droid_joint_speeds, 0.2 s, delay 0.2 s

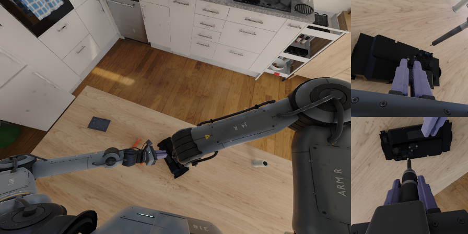R joints 99 7 -110 128 -69 -4 76, 264 -16 247, 0 0 -100, 73 69 0, 30. L joints 16 64 -77 124 -8 -13 -120, 261 89 115, 25 -73 -64, -73 -58 37, 11. Torso joints 669. Base. Head 10 68. Camera 216 10 857, 37 7 -93, 18 -98 0

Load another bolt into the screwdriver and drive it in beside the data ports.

[-0.10, -0.02, -0.10, -0.07, 0.04, -0.11, -0.06, 0.99, 0.03, 0.23, 0.17, -0.02, -0.30, 0.04, 1.38, 0.88, 0.000, 0.000, 0.000, 0.00, 0.00, 0.00]
